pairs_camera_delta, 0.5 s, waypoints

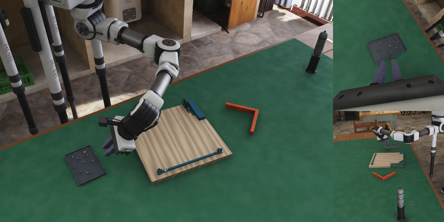R -193 126 1070, -59 53 61, -26 -84 48, 17. Base. Camera 896, 0 -74 -67

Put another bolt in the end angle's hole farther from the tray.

position x=-30 y=+0 z=+5 rotation rx=-15.4 ry=-1.6 rz=+31.0
